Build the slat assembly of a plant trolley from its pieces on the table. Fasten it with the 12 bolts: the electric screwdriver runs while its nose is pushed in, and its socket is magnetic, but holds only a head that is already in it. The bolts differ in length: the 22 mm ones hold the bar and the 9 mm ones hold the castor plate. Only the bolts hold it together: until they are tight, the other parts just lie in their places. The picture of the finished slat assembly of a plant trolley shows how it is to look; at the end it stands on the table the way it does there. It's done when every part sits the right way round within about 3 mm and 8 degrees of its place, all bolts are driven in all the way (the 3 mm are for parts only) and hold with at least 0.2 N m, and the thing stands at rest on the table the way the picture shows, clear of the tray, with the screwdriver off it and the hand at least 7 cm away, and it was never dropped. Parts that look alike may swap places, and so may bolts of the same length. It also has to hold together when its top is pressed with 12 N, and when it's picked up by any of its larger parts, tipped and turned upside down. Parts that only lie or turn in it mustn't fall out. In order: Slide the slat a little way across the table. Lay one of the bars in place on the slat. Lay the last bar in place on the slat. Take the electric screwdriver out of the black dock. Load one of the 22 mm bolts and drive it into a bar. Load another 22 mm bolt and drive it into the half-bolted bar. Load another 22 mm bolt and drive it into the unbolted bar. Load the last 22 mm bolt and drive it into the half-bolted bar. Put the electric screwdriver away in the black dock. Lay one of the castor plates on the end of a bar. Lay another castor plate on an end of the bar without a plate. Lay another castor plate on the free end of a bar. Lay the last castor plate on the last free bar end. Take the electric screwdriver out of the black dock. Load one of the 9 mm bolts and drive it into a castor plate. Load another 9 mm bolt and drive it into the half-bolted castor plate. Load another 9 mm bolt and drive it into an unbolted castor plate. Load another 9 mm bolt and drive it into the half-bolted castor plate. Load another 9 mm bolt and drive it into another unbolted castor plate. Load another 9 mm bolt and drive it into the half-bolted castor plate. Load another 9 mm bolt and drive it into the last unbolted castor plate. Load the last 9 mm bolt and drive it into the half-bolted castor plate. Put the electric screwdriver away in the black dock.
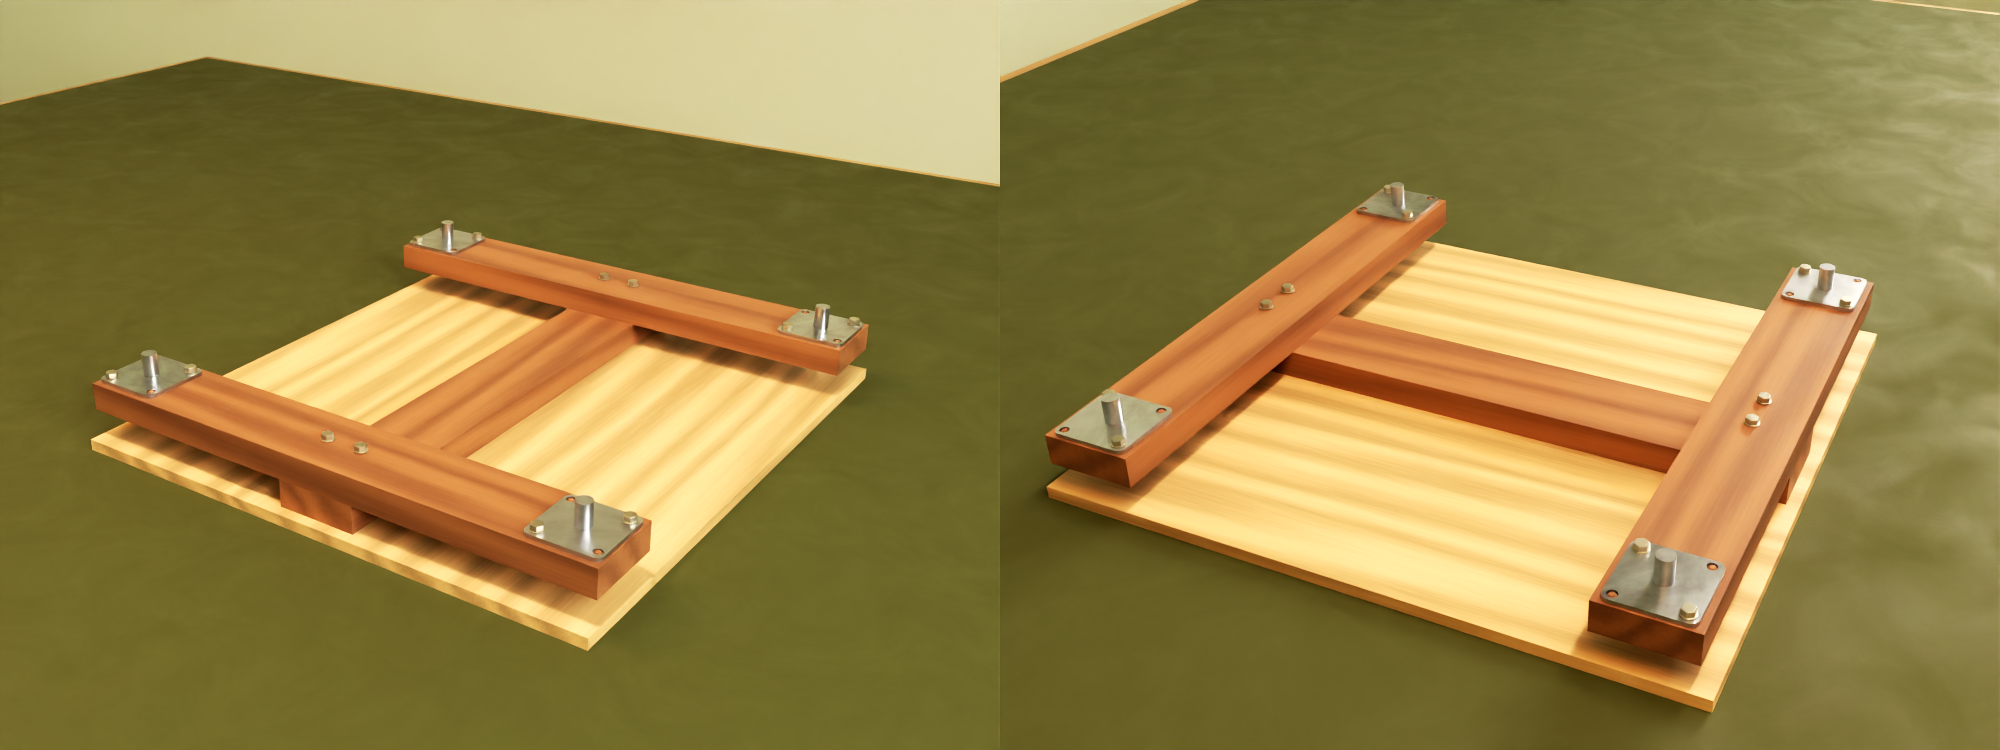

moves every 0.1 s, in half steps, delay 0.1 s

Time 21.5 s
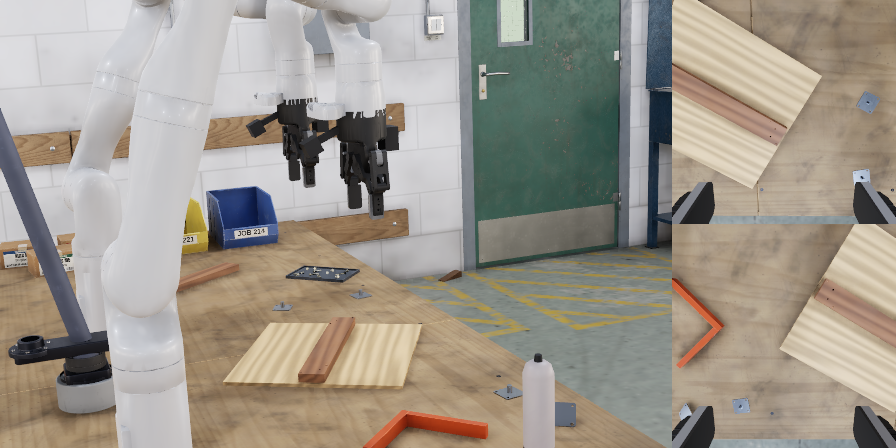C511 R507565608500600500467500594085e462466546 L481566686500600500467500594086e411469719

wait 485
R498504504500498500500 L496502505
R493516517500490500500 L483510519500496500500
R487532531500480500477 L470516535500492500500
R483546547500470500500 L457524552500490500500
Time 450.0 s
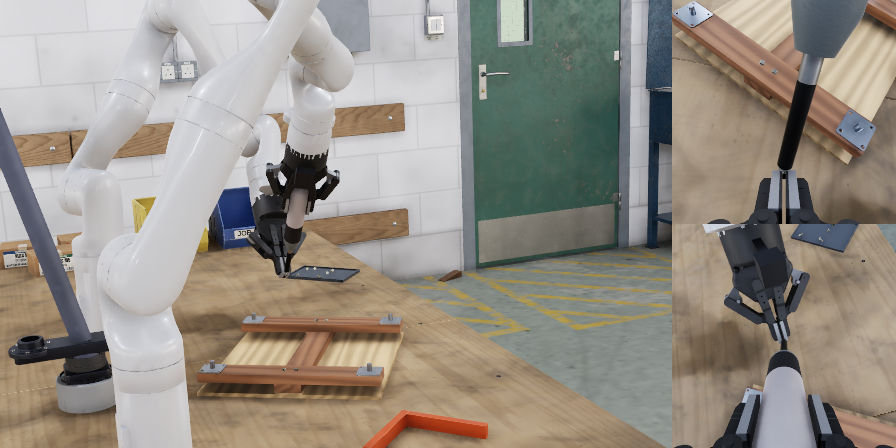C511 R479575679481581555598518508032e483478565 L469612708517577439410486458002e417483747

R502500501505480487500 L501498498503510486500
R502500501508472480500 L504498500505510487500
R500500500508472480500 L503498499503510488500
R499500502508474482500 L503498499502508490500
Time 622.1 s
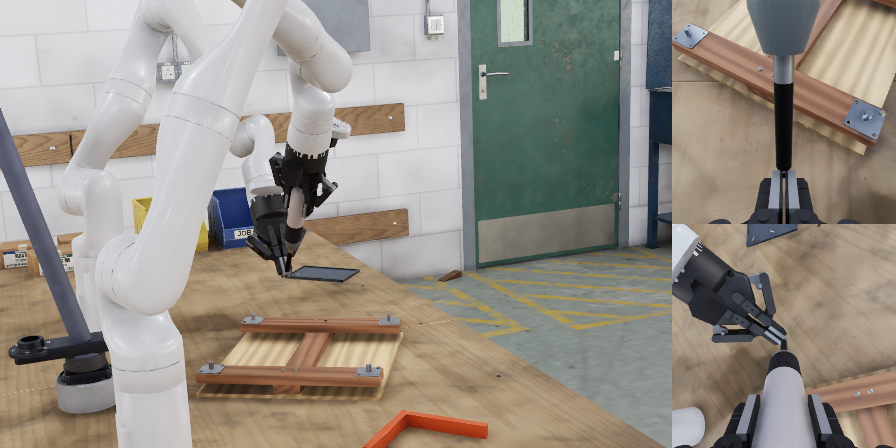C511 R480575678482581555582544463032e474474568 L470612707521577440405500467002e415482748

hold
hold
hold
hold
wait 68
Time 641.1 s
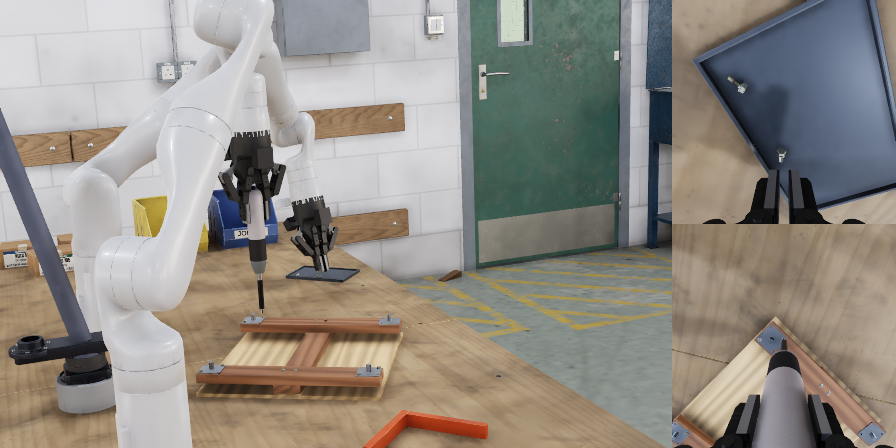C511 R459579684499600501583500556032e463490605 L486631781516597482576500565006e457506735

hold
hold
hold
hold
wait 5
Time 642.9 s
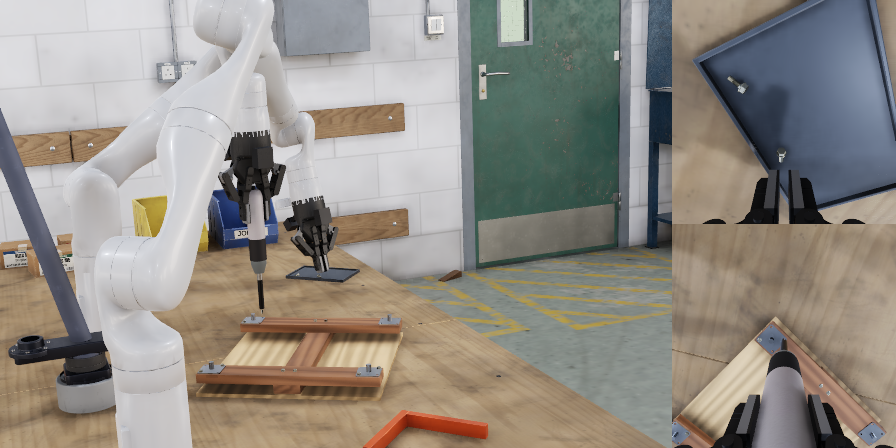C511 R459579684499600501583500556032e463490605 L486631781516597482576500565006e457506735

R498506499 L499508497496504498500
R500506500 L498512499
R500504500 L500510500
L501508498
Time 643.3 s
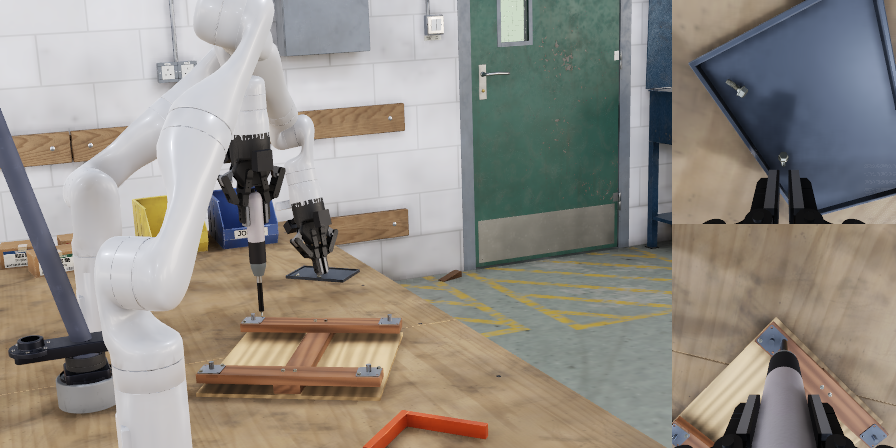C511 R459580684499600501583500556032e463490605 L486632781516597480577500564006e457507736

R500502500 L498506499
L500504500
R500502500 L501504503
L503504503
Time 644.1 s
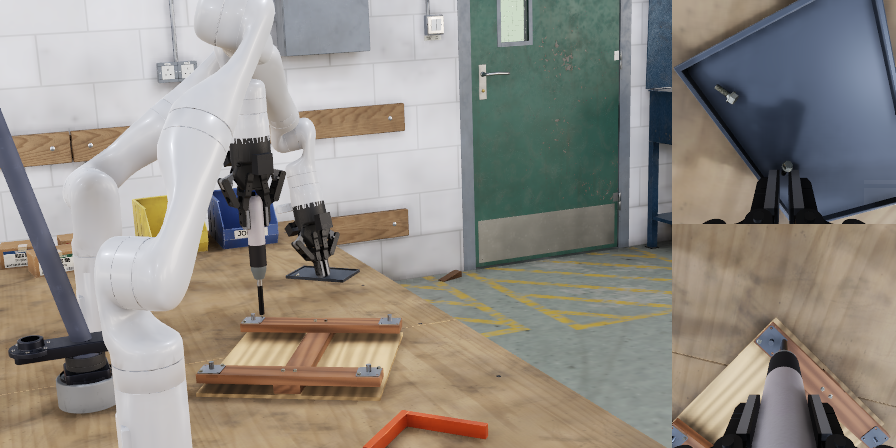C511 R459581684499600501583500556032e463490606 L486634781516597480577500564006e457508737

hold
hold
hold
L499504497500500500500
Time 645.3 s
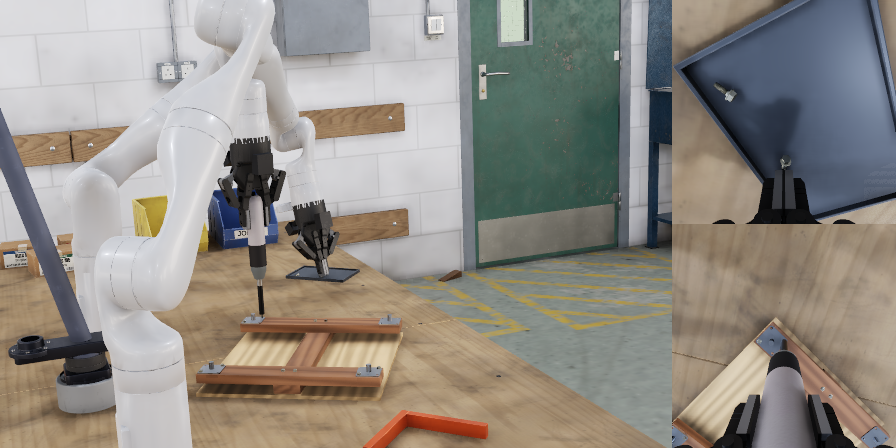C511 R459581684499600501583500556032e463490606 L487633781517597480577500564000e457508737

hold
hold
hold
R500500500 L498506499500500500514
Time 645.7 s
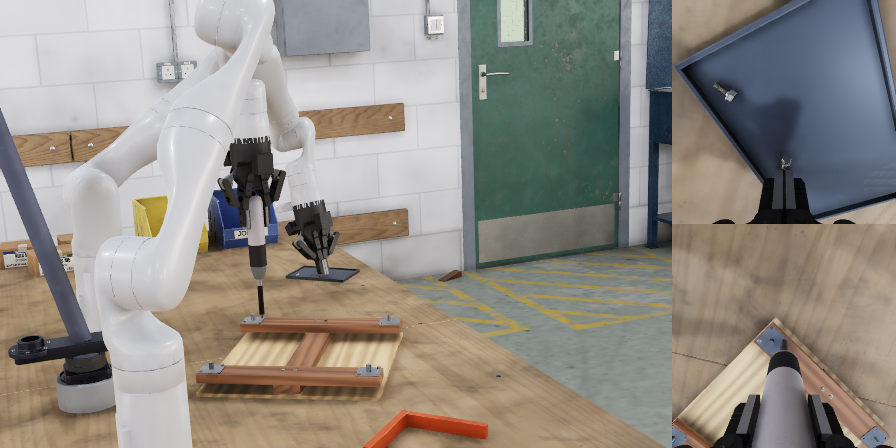C511 R459581684499600501583500556032e463490606 L487633781517597480577500564000e457508737

R499504497 L498506499500500500504
R499508497
R499508497 L497504497
R501510498 L497500497
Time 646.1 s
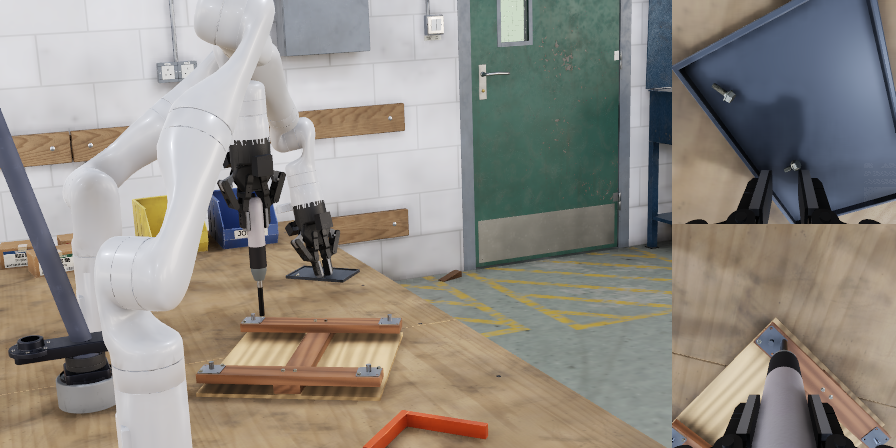C511 R459582684499600501583500556032e463490605 L487633781517597480577500564017e457508737

L499492497
L501486498
L502484501
L501486503
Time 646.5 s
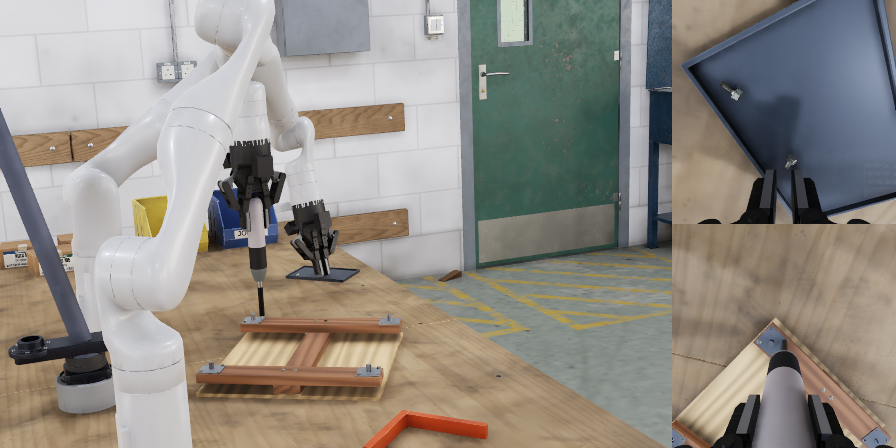C511 R459582684499600501583500556032e463490605 L486632781517597480577500564010e457507736

R499510497
L502498501
hold
hold
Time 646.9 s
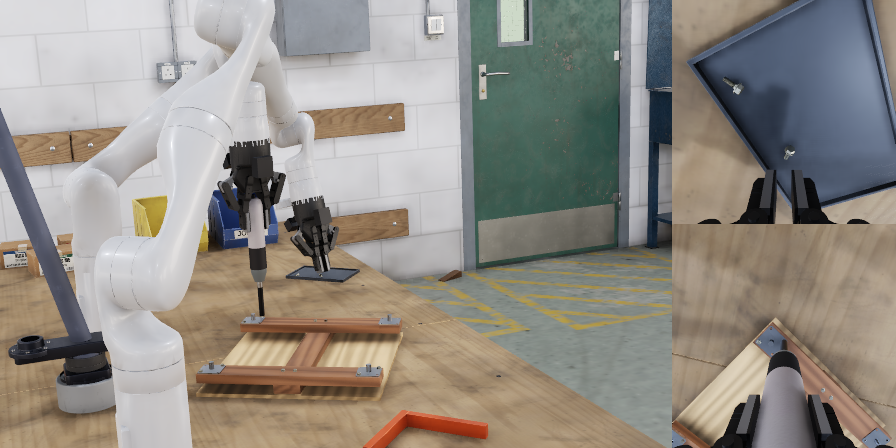C511 R459582684499600501583500556032e463490605 L486631781517597480577500564010e456506736

hold
hold
hold
R501510498
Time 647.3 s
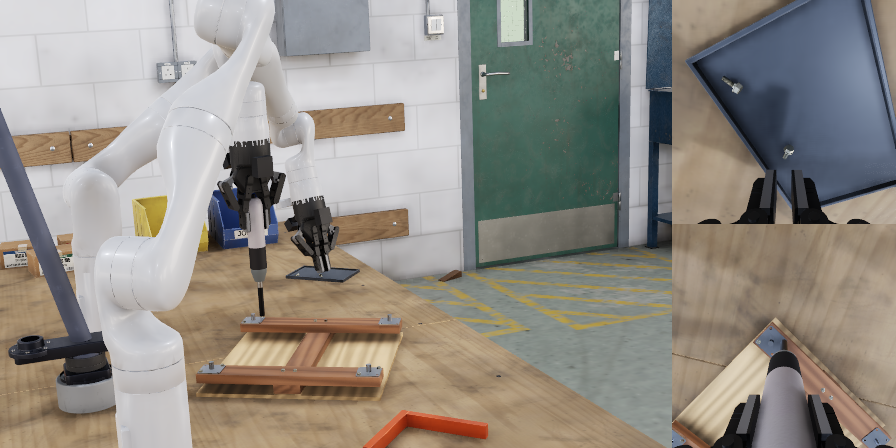C511 R459582684499600501583500556032e463490605 L486631781517597480577500564010e456506736

hold
hold
hold
hold
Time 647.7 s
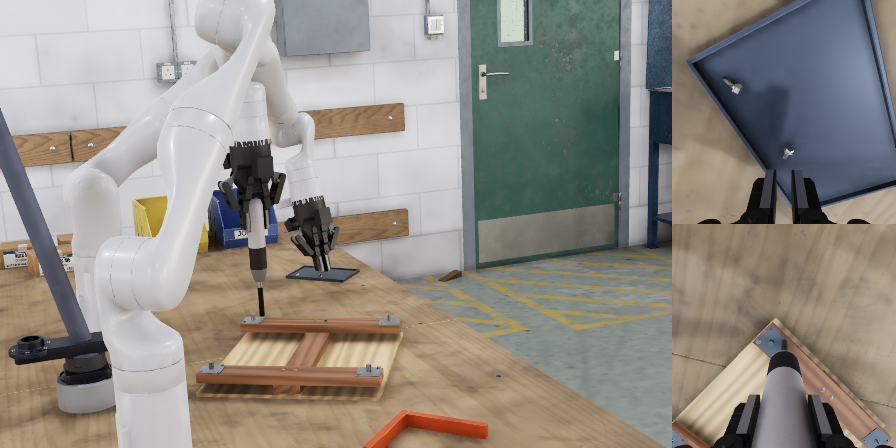C511 R459583684499600501583500556032e463490605 L486631781517597480577500564010e456506736

hold
R500510500
hold
hold
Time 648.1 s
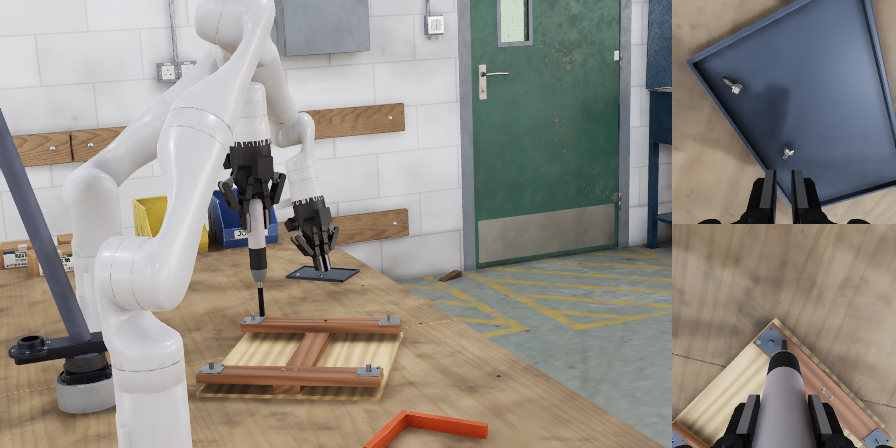C511 R459583684499600501583500556032e463490605 L486631781517597480577500564010e456506736

hold
R499510497
hold
hold
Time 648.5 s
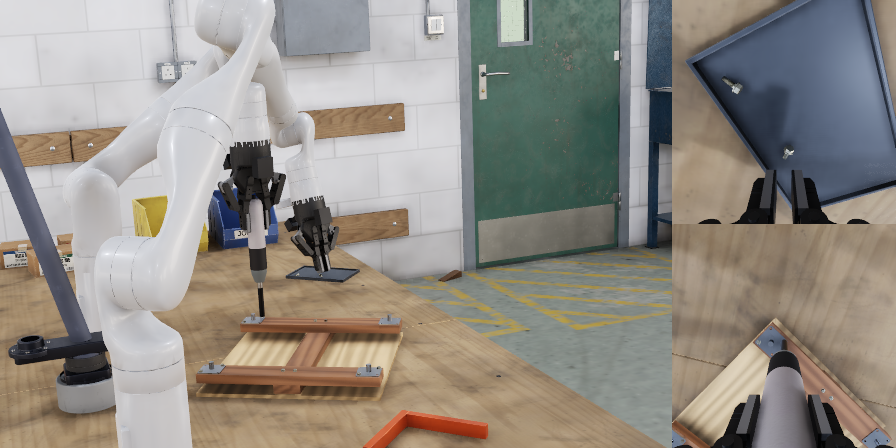C511 R459583684499600501583500556032e463490605 L486631781517597480577500564010e456506736

R501510498
hold
hold
hold
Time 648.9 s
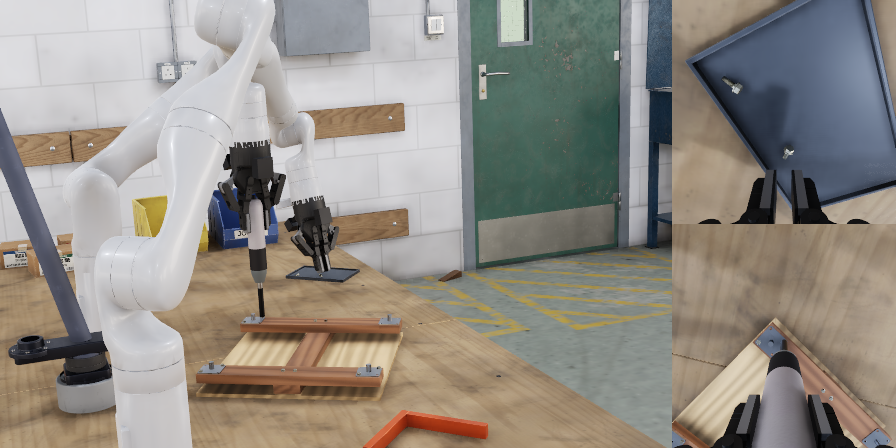C511 R459583684499600501583500556032e463490605 L486631781517597480577500564010e456506736

hold
hold
hold
hold
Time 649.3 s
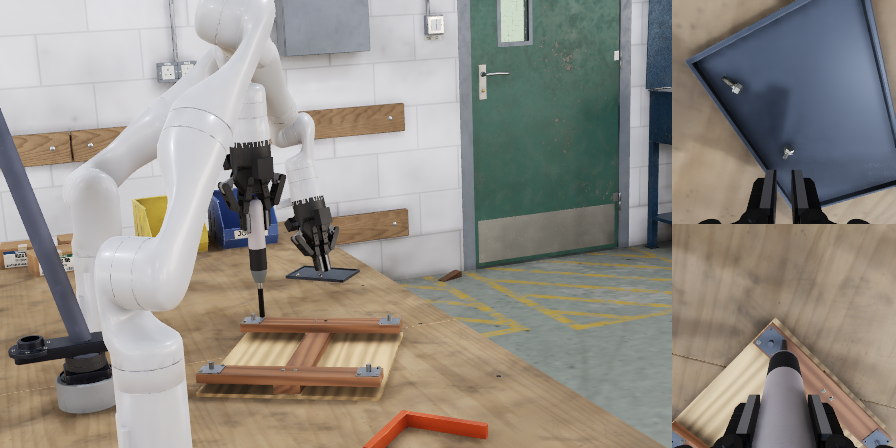C511 R459583684499600501583500556032e463490605 L486631781517597480577500564010e456506736

hold
R501510498
hold
hold
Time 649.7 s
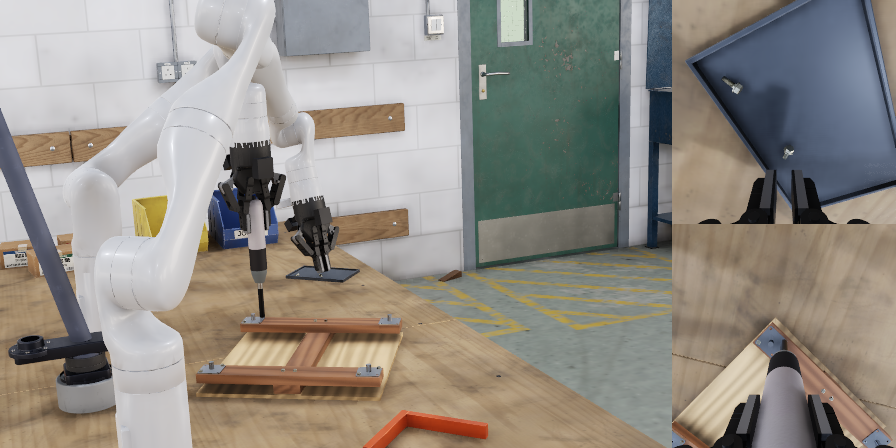C511 R459583684499600501583500556032e463490605 L486631781517597480577500564010e456506736

R499510497
hold
hold
R501510498
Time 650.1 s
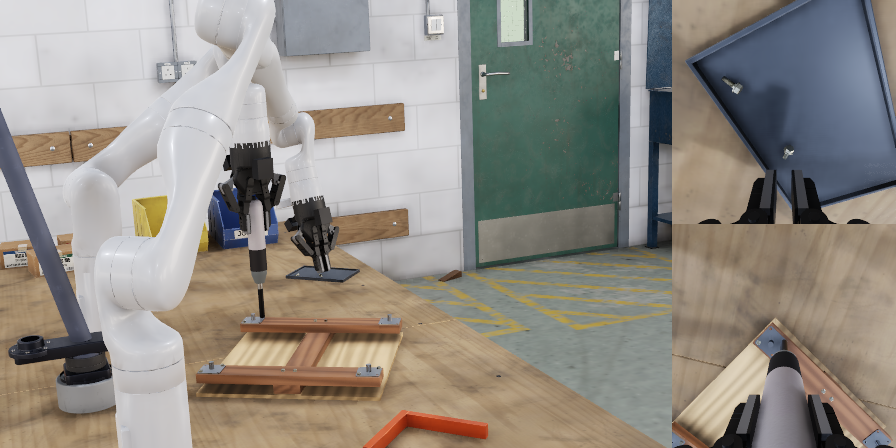C511 R459583684499600501583500556032e463490605 L486631781517597480577500564010e456506736

hold
hold
R501510498
hold
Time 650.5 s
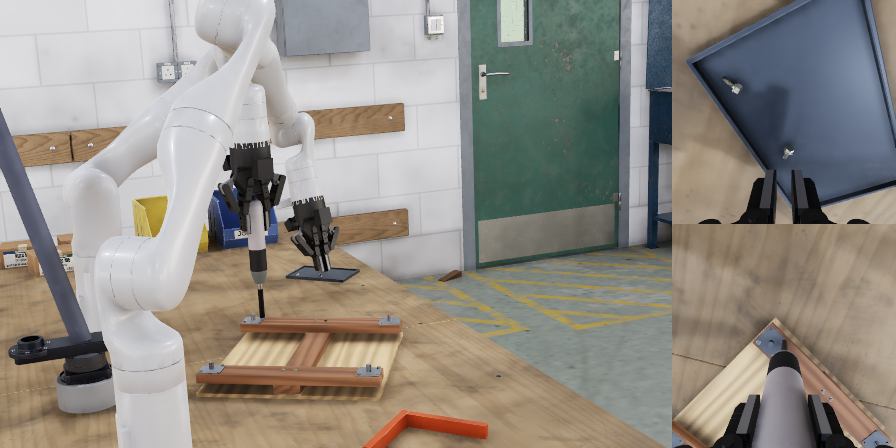C511 R459583684499600501583500556032e463490605 L486631781517597480577500564010e456506736

hold
hold
hold
hold
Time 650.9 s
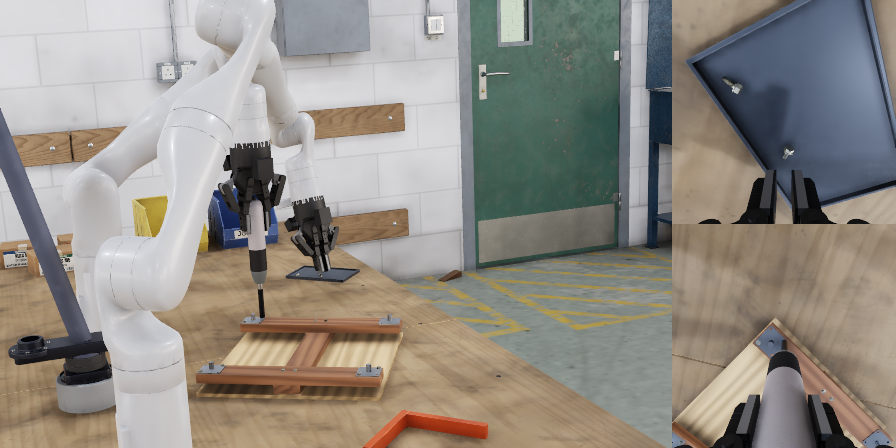C511 R459583684499600501583500556032e463490605 L486631781517597480577500564010e456506736

R499512497
hold
hold
hold
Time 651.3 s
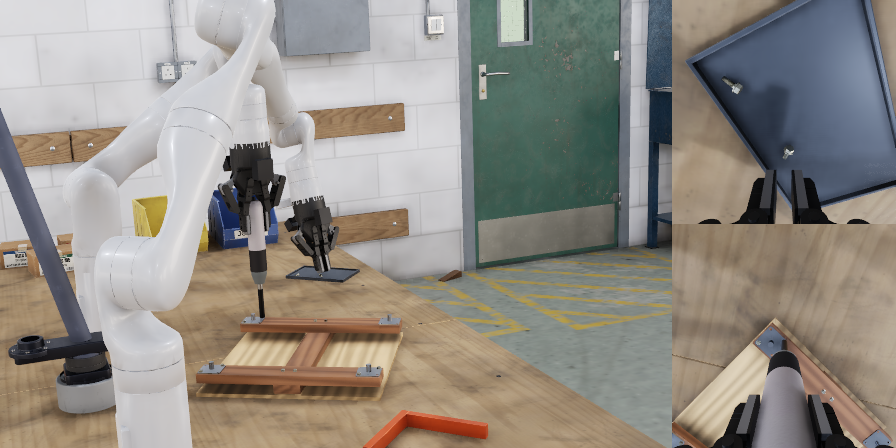C511 R459584684500600501583500556032e463490605 L486631781517597480577500564010e456506736

R501512498
hold
hold
hold
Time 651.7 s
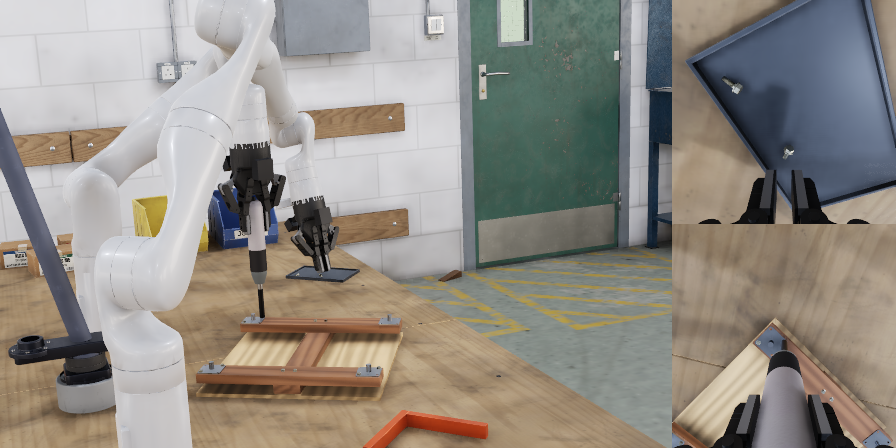C511 R459584684499600501583500556032e463490605 L486631781517597480577500564010e456506736

hold
hold
hold
hold
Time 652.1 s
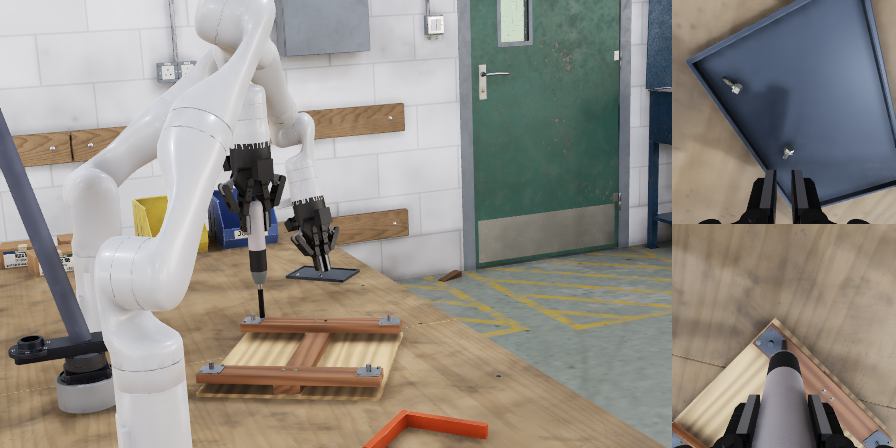C511 R459584684499600501583500556032e463490605 L486631781517597480577500564010e456506736

hold
hold
hold
hold
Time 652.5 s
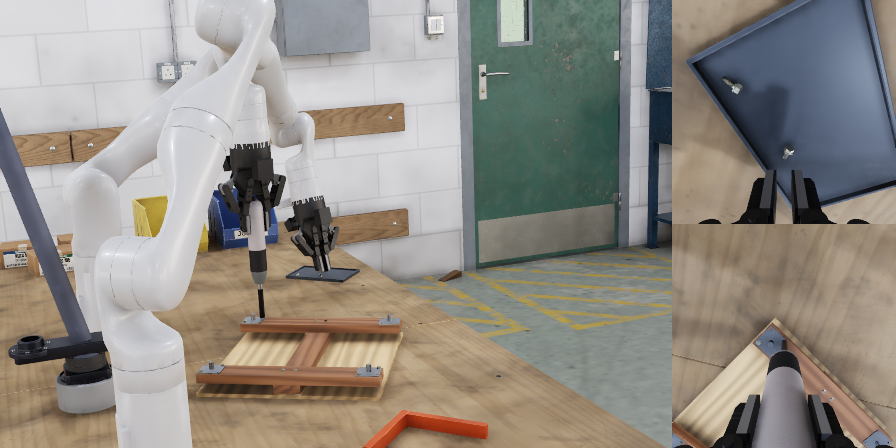C511 R459584684499600501583500556032e463490605 L486631781517597480577500564010e456506736

hold
hold
hold
hold
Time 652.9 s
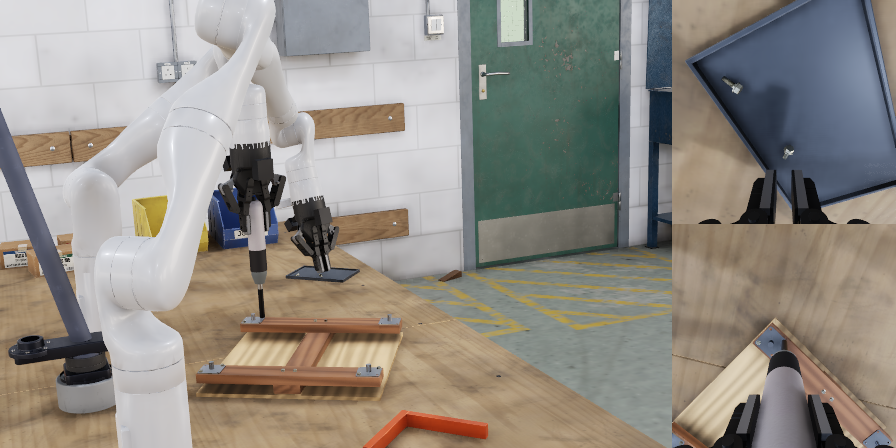C511 R459584684499600501583500556032e463490605 L486631781517597480577500564010e456506736

hold
hold
hold
hold
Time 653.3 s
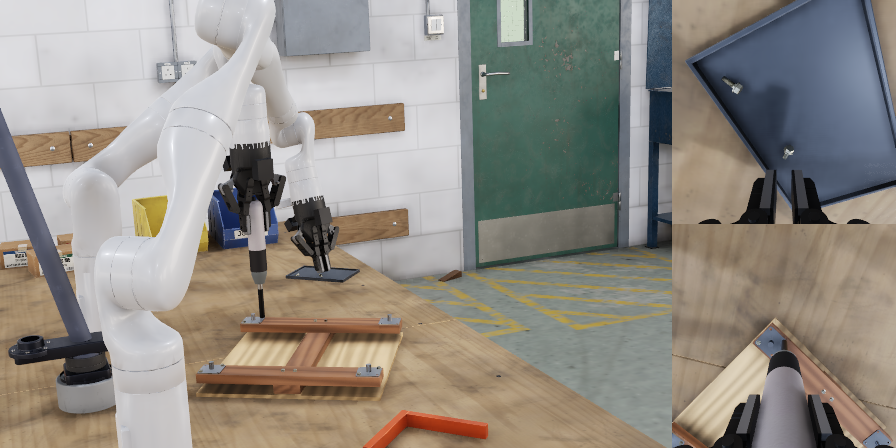C511 R459584684499600501583500556032e463490605 L486631781517597480577500564010e456506736

hold
hold
hold
hold
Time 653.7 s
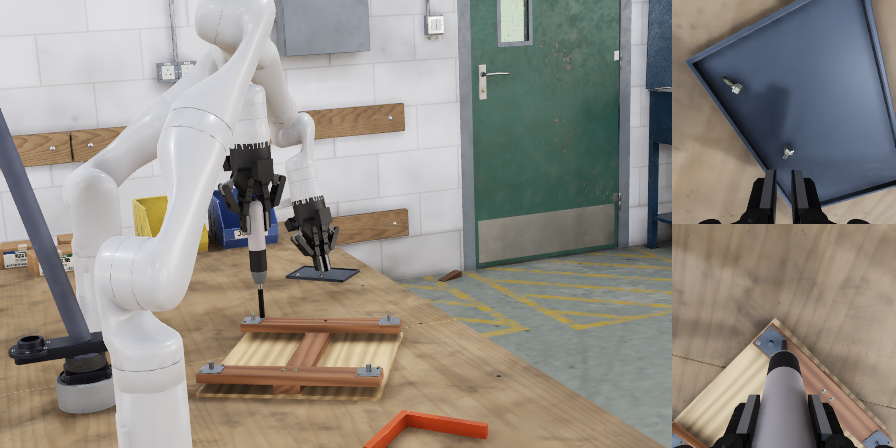C511 R459584684499600501583500556032e463490605 L486631781517597480577500564010e456506736

hold
hold
hold
hold
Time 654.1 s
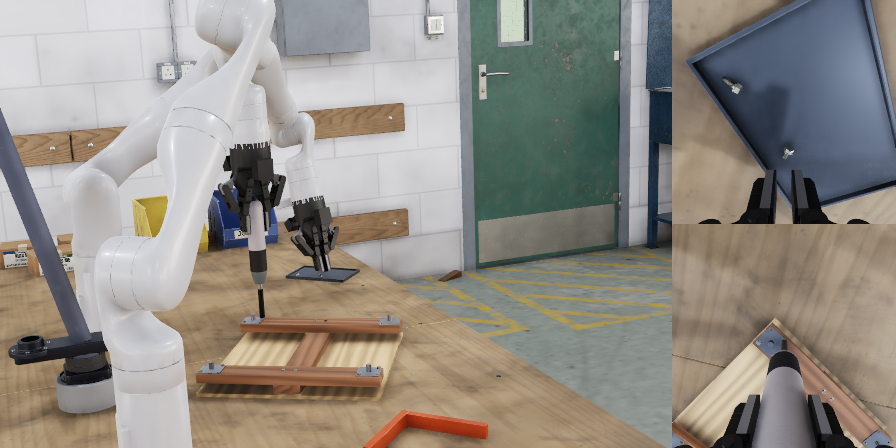C511 R459584684499600501583500556032e463490605 L486631781517597480577500564010e456506736

hold
hold
hold
hold
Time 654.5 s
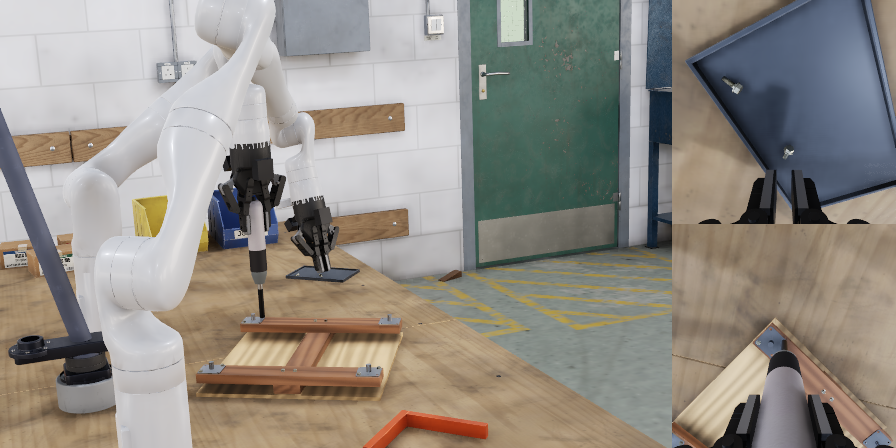C511 R459584684499600501583500556032e463490605 L486631781517597480577500564010e456506736

hold
hold
hold
R501510498 L500500500500502500504
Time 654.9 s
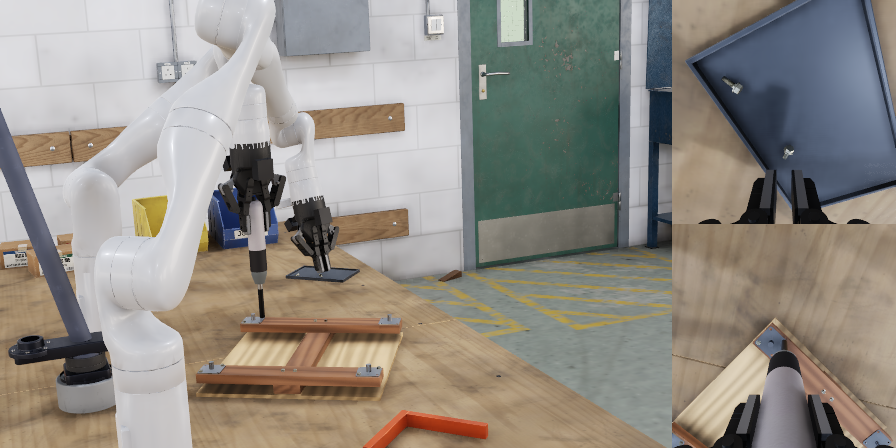C511 R459584684499600501583500556032e463490605 L486631781517597480577500564010e456506736

R500504500 L498502504507510505500
R499498502 L496504509514520508500
R499498502500494500500 L497504507515526511500
R500498500500490500500 L493504512517526511500
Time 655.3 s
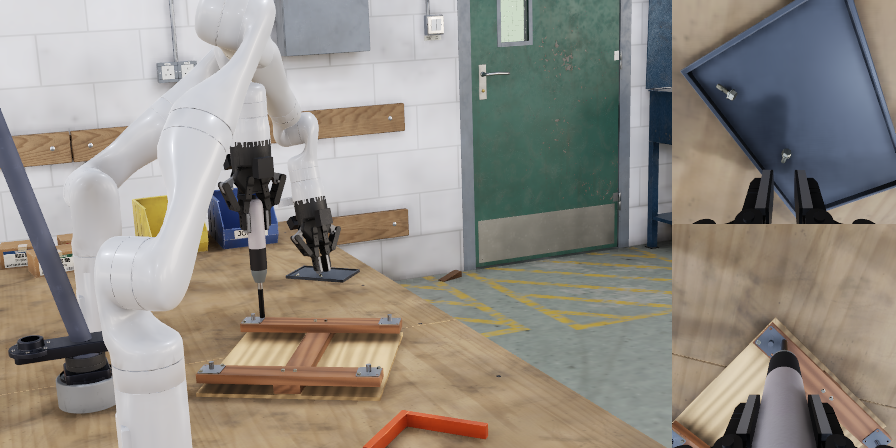C511 R459583684499600501583500556032e463490606 L486631782511598485583499556014e459507733

R500496500500492500500 L496504509518528509500
R502494501500496500500 L496506509518526509500
R500492500500498500500 L498508506512516507500
R500488500 L497512501
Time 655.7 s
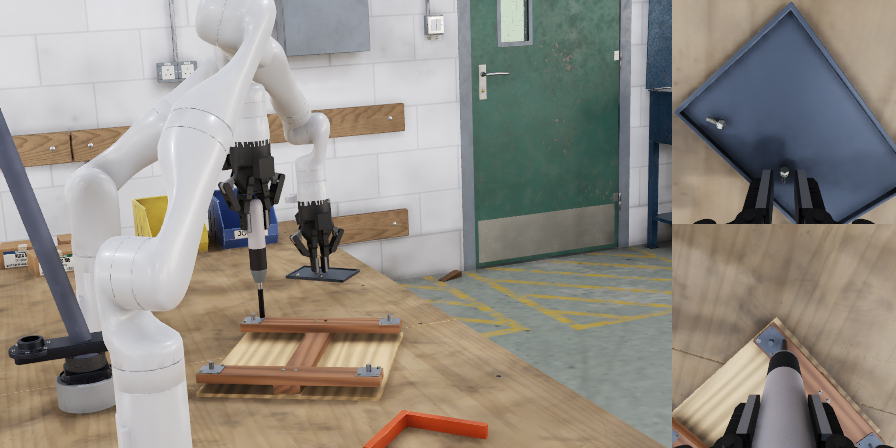C511 R459583684499600501580500560032e464490606 L485632784503600494592499540014e461507728

R499484502 L497512501
R499478502 L501508498
R503470497502502501500 L500504500
R511458494507508503500 L500502500500500500493
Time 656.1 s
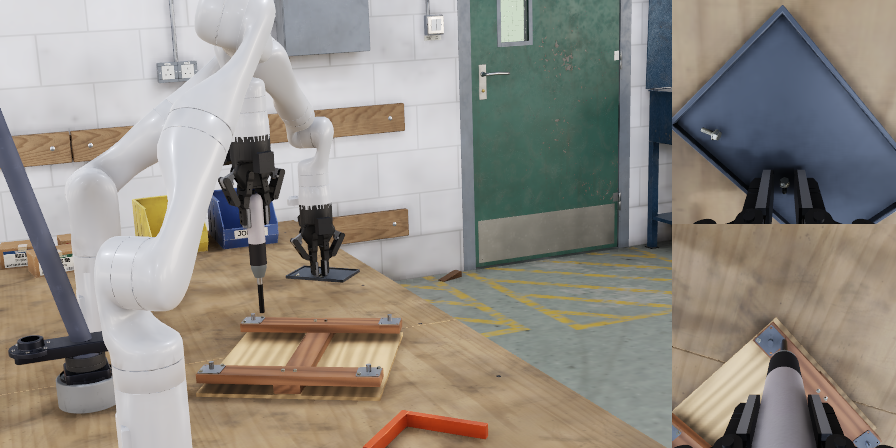C511 R459580684499600501580500561032e463490605 L485634784502600496593500538014e462508727

R526454489518520508500
R538466481525530513500
R548476479530534517500
R548478479531534519500
